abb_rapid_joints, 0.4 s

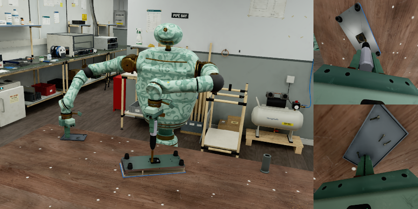R joints -1 78 -27 89 95 -66 45, 313 -553 775, 1 0 -100, 38 93 0, 2. L joints 97 20 -97 91 121 -101 3, 485 64 988, 0 0 -100, 99 -15 0, 29. Torso joints 350. Base. Camera 1757 454 1515, -92 -27 -29, -30 95 5
T_ROB_R: MoveAbsJ [-0.9,78.0,-27.0,88.6,94.6,-65.7,44.7], vmax, fine, tool0;
T_ROB_R: g_MoveTo 1.8;
T_ROB_L: MoveAbsJ [96.8,20.4,-96.8,90.9,121.3,-100.6,2.9], vmax, fine, tool0;
T_ROB_L: g_MoveTo 29.2;
Set_torso [350.1];
Set_base [0.0,0.0,0.0];

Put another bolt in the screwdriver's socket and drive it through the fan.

T_ROB_R: MoveAbsJ [-0.8,77.7,-27.0,88.3,94.5,-65.8,44.6], vmax, fine, tool0;
T_ROB_R: g_MoveTo 0.0;
T_ROB_L: MoveAbsJ [96.4,20.4,-96.9,91.0,120.6,-100.2,2.7], vmax, fine, tool0;
T_ROB_L: g_MoveTo 19.2;
Set_base [0.0,0.2,0.0];
